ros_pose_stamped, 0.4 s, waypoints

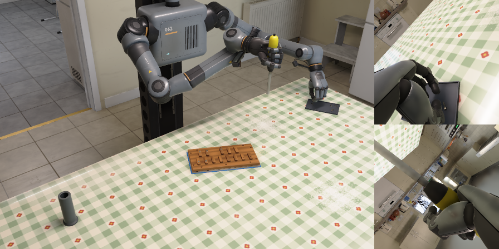R 635 90 383, 94 -35 -2, 35 94 -2, 0, tips 38 58 105, 24 37 71, 6 36 70, -12 32 64. L 483 508 31, 0 0 -100, -94 33 0, 2, tips 17 -33 108, 25 -59 109, 6 -44 75, -13 -40 66. Base. Camera 1553 -824 950, -72 43 -55, 52 86 -2
right_pose: {position: {x: 0.6350, y: 0.0904, z: 0.3835}, orientation: {x: 0.120, y: 0.703, z: -0.131, w: 0.689}}
right_gripper: {position: 0.0000}
right_thumb: {thumb_x: 0.0379, thumb_y: 0.0577, thumb_z: 0.1051}
right_index: {index_x: 0.0240, index_y: 0.0365, index_z: 0.0707}
right_middle: {middle_x: 0.0056, middle_y: 0.0356, middle_z: 0.0698}
right_ring: {ring_x: -0.0124, ring_y: 0.0323, ring_z: 0.0637}
left_pose: {position: {x: 0.4831, y: 0.5081, z: 0.0313}, orientation: {x: -0.580, y: 0.815, z: 0.001, w: 0.001}}
left_gripper: {position: 0.0015}
left_thumb: {thumb_x: 0.0171, thumb_y: -0.0335, thumb_z: 0.1078}
left_index: {index_x: 0.0251, index_y: -0.0591, index_z: 0.1087}
left_middle: {middle_x: 0.0056, middle_y: -0.0438, middle_z: 0.0749}
left_ring: {ring_x: -0.0131, ring_y: -0.0404, ring_z: 0.0663}
base: {forward: 0.0000, left: 0.0000, turn_left: 0.000}

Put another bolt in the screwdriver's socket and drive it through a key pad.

right_pose: {position: {x: 0.6351, y: 0.0903, z: 0.3839}, orientation: {x: 0.121, y: 0.705, z: -0.130, w: 0.687}}
right_thumb: {thumb_x: 0.0370, thumb_y: 0.0617, thumb_z: 0.1032}
right_index: {index_x: 0.0230, index_y: 0.0445, index_z: 0.0567}
right_middle: {middle_x: 0.0076, middle_y: 0.0456, middle_z: 0.0569}
right_ring: {ring_x: -0.0125, ring_y: 0.0443, ring_z: 0.0537}
left_pose: {position: {x: 0.4848, y: 0.5085, z: 0.0319}, orientation: {x: -0.347, y: 0.938, z: 0.000, w: -0.001}}
left_gripper: {position: 0.0009}
left_thumb: {thumb_x: 0.0171, thumb_y: -0.0345, thumb_z: 0.1078}
left_index: {index_x: 0.0246, index_y: -0.0593, index_z: 0.1086}
left_middle: {middle_x: 0.0056, middle_y: -0.0439, middle_z: 0.0744}
left_ring: {ring_x: -0.0132, ring_y: -0.0404, ring_z: 0.0664}
